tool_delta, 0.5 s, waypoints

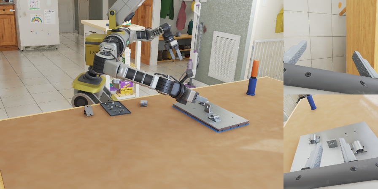R 270 435 1199, 79 39 47, 51 0 -86, 41. L 252 428 1948, 45 89 -4, 28 -19 -94, 110. Base. Camera 1285, 2 34 94, 100 -4 0

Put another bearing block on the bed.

R492502482497500501499 L501513503499499503500 B500500474
